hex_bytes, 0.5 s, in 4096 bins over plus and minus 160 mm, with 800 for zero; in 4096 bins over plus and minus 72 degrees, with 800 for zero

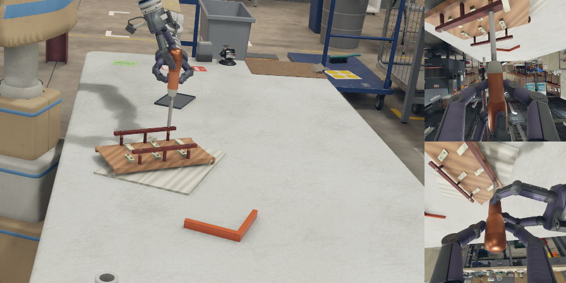R -57 484 1818, 45 89 -4, 14 -2 99, 29, tips 0 -23 145, 0 22 146. L -57 534 1825, 11 31 -94, 99 0 12, 23, tips 0 21 145, 0 -19 145. Base. Camera 739, 3 36 93, 100 -9 0

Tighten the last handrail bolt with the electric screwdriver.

81B7FB822800800800E39800800800800800800829804808800800800EF3800800800800800800800800800
